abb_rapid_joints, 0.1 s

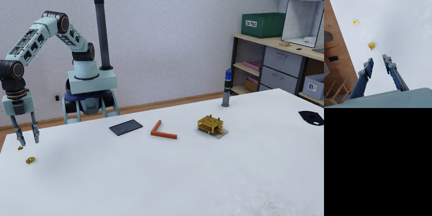R joints 22 51 -10 64 8 66 -36, 593 -287 128, 0 1 -100, -7 100 1, 36. Torso joints 307. Base. Camera 1581 -101 663, -85 32 -43, 36 93 -1
MoveAbsJ [22.1,51.1,-9.5,64.0,8.4,65.8,-35.9], vmax, fine, tool0;
g_MoveTo 35.9;
Set_torso [307.2];
Set_base [0.0,0.0,0.0];

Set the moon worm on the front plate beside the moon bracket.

MoveAbsJ [22.0,51.0,-9.6,64.0,8.4,65.8,-35.8], vmax, fine, tool0;
Set_base [0.0,-11.1,0.0];
